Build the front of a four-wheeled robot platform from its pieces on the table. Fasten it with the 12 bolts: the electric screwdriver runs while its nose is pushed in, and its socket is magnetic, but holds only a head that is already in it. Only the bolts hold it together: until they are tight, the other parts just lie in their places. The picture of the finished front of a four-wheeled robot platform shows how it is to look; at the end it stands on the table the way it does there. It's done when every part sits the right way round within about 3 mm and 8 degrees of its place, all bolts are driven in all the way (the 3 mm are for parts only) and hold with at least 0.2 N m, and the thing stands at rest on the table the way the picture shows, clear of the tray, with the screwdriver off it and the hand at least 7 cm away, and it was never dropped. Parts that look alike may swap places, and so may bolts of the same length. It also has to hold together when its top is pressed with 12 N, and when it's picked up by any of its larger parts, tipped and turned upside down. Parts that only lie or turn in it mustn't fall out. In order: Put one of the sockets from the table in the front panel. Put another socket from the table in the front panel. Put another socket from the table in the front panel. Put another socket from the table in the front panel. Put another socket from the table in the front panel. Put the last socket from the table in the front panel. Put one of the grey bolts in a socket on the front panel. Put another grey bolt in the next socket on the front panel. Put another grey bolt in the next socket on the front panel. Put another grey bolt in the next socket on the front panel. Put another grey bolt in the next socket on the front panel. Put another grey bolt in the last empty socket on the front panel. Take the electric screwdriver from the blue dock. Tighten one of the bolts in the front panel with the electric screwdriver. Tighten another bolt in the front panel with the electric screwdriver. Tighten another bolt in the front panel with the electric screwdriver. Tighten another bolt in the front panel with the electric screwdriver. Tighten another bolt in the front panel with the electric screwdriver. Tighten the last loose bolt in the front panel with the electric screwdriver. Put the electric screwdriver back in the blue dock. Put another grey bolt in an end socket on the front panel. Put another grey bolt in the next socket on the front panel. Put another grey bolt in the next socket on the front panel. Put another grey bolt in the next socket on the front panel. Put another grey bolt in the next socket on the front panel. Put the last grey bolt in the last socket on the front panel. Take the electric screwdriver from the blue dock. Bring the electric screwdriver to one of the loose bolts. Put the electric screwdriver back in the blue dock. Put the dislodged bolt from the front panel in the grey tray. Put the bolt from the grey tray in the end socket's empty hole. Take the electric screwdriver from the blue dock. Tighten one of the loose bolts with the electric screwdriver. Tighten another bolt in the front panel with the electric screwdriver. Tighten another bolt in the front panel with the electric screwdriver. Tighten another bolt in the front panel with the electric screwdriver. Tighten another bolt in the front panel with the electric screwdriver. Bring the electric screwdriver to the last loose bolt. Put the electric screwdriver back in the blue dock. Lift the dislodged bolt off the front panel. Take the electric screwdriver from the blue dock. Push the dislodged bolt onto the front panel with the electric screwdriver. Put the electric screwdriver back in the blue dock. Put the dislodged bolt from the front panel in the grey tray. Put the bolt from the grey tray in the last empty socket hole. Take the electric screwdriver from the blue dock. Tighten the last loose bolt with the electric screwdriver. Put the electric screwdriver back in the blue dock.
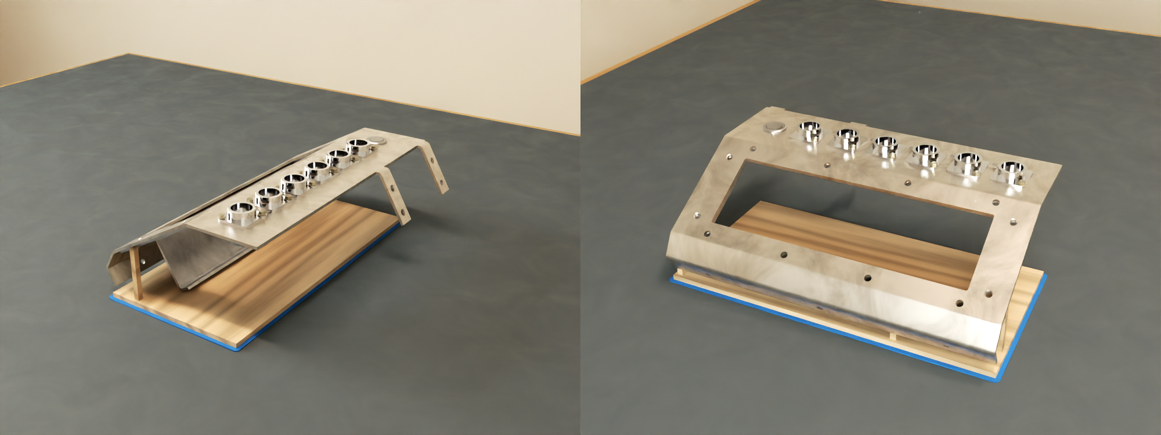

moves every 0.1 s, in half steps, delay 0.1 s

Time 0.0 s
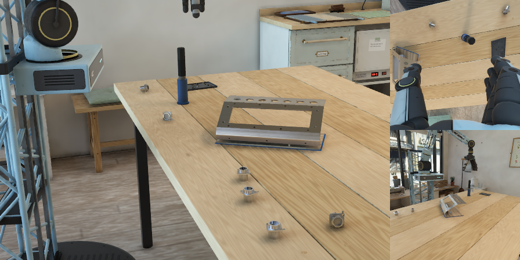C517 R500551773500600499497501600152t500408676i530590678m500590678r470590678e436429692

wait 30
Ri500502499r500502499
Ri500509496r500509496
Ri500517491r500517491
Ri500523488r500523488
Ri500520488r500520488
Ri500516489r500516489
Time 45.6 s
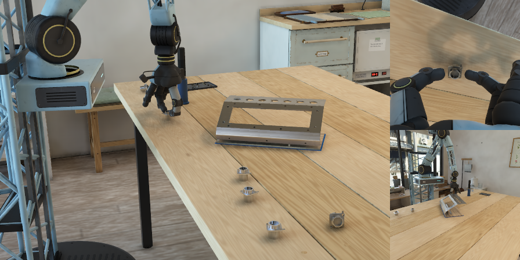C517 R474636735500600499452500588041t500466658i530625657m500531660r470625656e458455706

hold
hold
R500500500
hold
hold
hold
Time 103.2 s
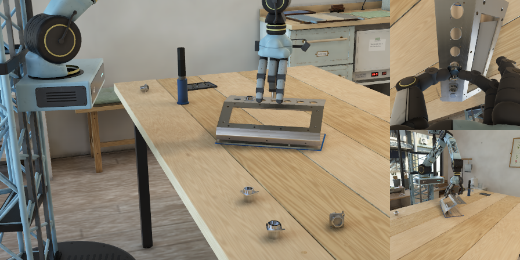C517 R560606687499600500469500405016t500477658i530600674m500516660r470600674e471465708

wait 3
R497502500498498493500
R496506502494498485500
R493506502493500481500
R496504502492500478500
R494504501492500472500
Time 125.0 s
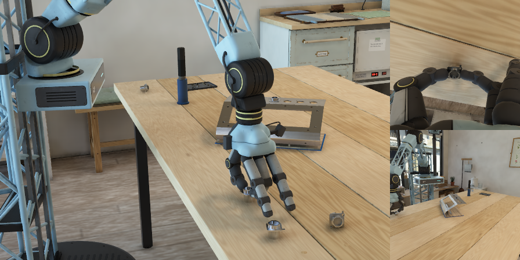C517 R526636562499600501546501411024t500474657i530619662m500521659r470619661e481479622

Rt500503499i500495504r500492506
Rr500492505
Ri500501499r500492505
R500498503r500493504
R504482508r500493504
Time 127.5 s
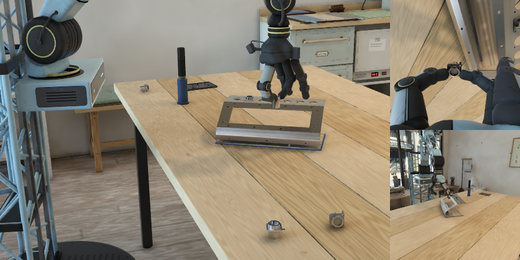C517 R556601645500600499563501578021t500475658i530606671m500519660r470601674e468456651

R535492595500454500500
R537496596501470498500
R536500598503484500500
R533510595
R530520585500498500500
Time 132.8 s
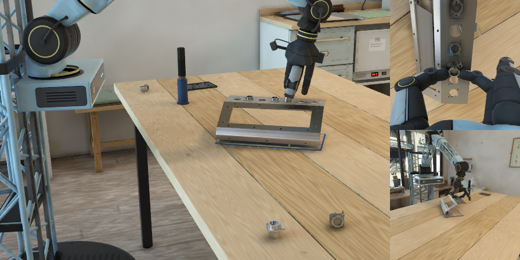C517 R571610684480598506532500595021t500475658i530606671m500519660r470601674e492478659

R493500502490500471500
R493498502491500474500
R496500502494500485500
R497502500
R500508500
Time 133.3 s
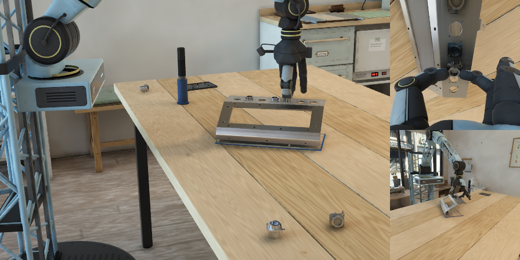C517 R570610684500600500532500595020t500475658i530606671m500519660r470601674e483468665

R500510500
R500510500
R500508500
R500508500
R500508500
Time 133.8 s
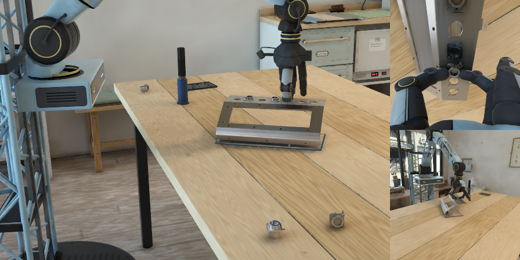C517 R570613684500600500532500595020t500475658i530606671m500519660r470601674e484469665

R500506500
R500504500
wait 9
R500498500
Rt500501499i500503498m500498499
Rt500500499i500501500m500499500
Rt500499500m500501500
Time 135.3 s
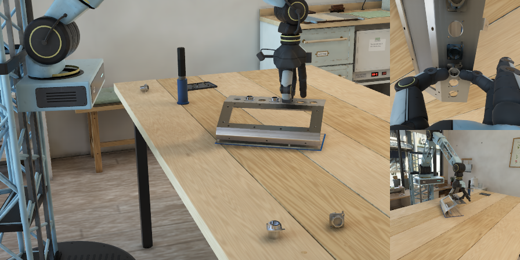C517 R570614684500600500532500595020t500475658i530606672m500519660r470601674e484469665

hold
Rt500498500i500499500m500502500
Rt500498500i500498502m500502500
Rt500493501m500506500r500502499
Rt500490500i500509494m500511500r500512493
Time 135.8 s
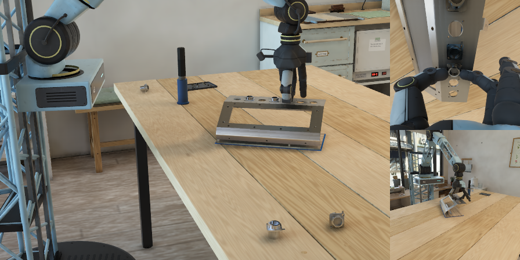C517 R570614684500600500532500595024t500474658i530605672m500521660r470601674e484469665

Rt500494500i500514490m500509500r500516490
Rt500498500i500516488m500505500r500516489
Ri500511491r500513490
Ri500508493r500509493
Rr500506495
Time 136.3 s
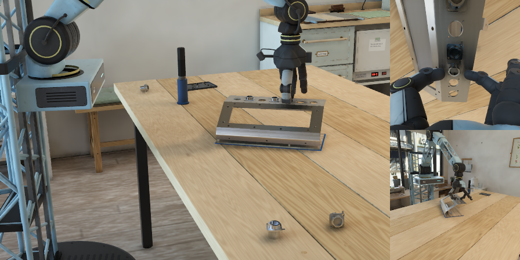C517 R570614684500600500532500595040t500467658i530620661m500530660r470618662e484469665

hold
R500496500t500499500m500502500r500501499
R500488500r500503497
R500482500
R500480500
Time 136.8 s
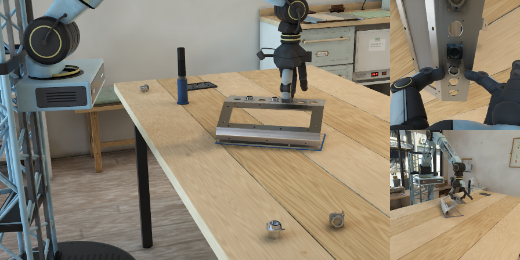C517 R570613684500600500532500595041t500467658i530624657m500531660r470622659e484469665

R500482500
R501482498
R501486498
R500492500
hold
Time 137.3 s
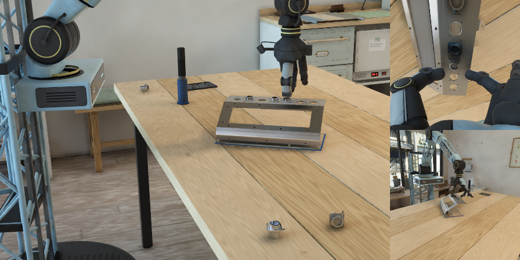C517 R571608684500600500532500595042t500466658i530624657m500532660r470623659e482467665

hold
hold
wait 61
R499492492
R498480477
R497474451
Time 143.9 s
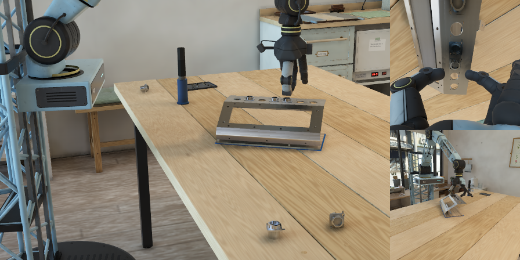C517 R570607683500600500532500595042t500466658i530624657m500532660r470623659e481466664

R499480421500502500500
R501488399500508500500
R500496391500514500500
R499498392500518500500
R499500392500520500500
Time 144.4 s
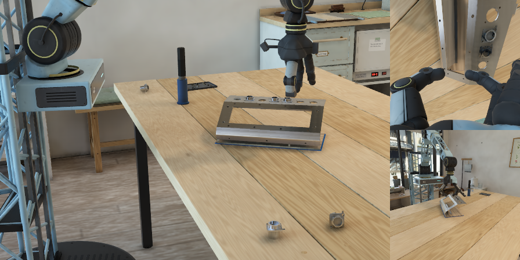C517 R570603659500600500539500592042t500466658i530624657m500532660r470623659e478464655

R500500393500522500500
R499502395500524500500
R499502398500526500500
R501504396497526500500
R502506395497528500500
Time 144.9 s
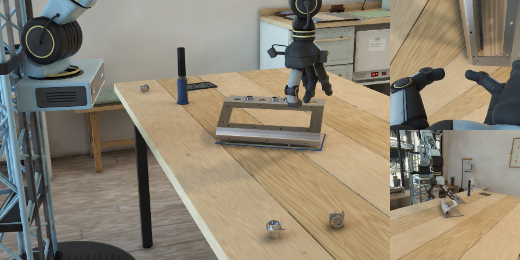C517 R570603631500600500558500581042t500466658i530624657m500532660r470623659e477466644

R502508395500530500500
R500508393500530500500
R500512393498530499500
R501516396498530499500
R499514395500530500500
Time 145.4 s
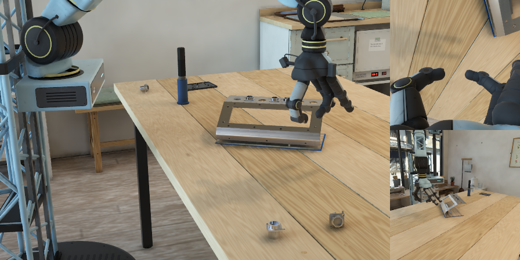C517 R571606603500600500578500562042t500466658i530624657m500532660r470622659e479471634

R499514395500528500500
R499514395498528499500
R499516395498526499500
R497518398500524500500
R495520397500524500500
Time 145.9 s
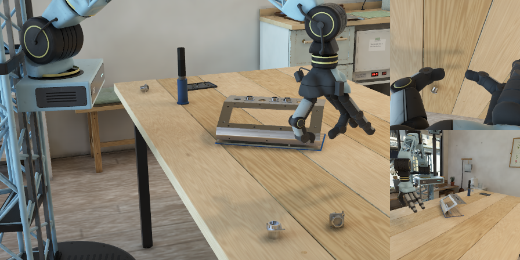C517 R571610574499600500592501540042t500466658i530624657m500532660r470622659e482481622

R495522400498522499500
R495524400498520499500
R498526399498516499500
R499528398498512499500
R501528396
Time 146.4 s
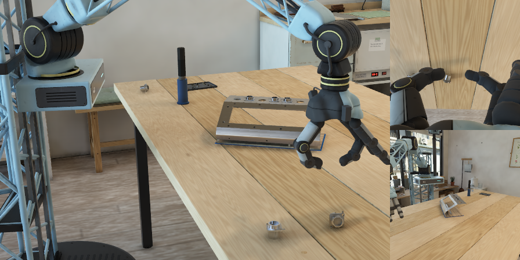C517 R570616546499600500598501522042t500466658i530624657m500532660r470622659e485495608

R501528399
R501530402
R501528420
R500522448
R499510473
